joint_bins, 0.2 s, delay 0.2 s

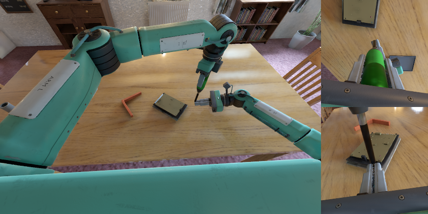R joints 23 60 -41 101 -47 50 -85, 528 -227 60, 15 94 -30, 99 -16 0, 2. L joints 94 -11 -87 71 -87 93 -48, 531 -215 214, 0 0 -100, 76 -64 0, 35. Torso joints 573. Base. Head -3 54. Camera 128 -7 594, 58 -3 -81, -5 -100 0

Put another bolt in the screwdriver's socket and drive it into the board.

128 128 128 128 128 128 128 0 128 128 128 128 128 128 128 0 128 128 128 128 128 128
